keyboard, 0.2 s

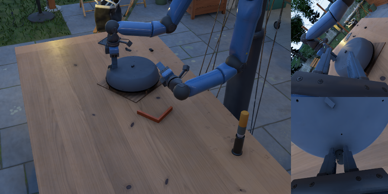R -180 969 1639, -1 100 0, 16 0 -99, 21. L 71 875 1444, -37 2 93, 47 87 17, 40. Base. Camera 1855, -1 59 81, 100 1 0

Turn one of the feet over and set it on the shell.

R> f6 w1 x10
